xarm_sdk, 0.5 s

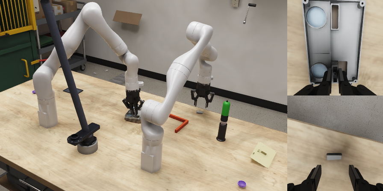R 636 -333 70, 0 1 -100, 25 -97 -1, 54. L 364 -36 53, 2 -9 -100, 22 -97 9, 12. Camera -912 -861 917, 77 46 -45, 52 -85 2
right.set_servo_cartesian([636.5, -332.9, 70.3, -179.7, -0.3, 14.3])
right.set_gripper_position(541)
left.set_servo_cartesian([363.5, -36.1, 52.7, 174.8, 0.1, 12.8])
left.set_gripper_position(117)

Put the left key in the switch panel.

right.set_servo_cartesian([636.4, -333.0, 70.4, -179.7, -0.3, 14.3])
left.set_servo_cartesian([363.6, -37.6, 50.7, 175.1, 0.2, 12.8])
left.set_gripper_position(266)
